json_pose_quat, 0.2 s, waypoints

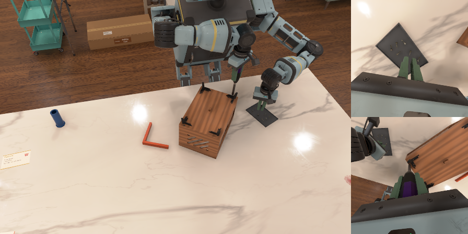R 417 20 291, 0 1 -100, 56 -83 -1, 29. L 434 190 56, 0 0 -100, -48 -88 0, 8. Base. Camera 1256 -431 1082, -63 13 -76, 20 98 -1
{"right": {"position": [0.417, 0.020, 0.291], "rotation": [0.005, -0.956, -0.292, -0.001], "gripper": 0.029}, "left": {"position": [0.434, 0.190, 0.056], "rotation": [0.000, -0.969, 0.247, -0.001], "gripper": 0.008}, "base": [0.000, 0.000, 0.000]}

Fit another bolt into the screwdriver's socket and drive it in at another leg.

{"right": {"position": [0.417, 0.020, 0.289], "rotation": [0.004, -0.956, -0.292, -0.001], "gripper": 0.000}, "left": {"position": [0.433, 0.190, 0.056], "gripper": 0.009}}
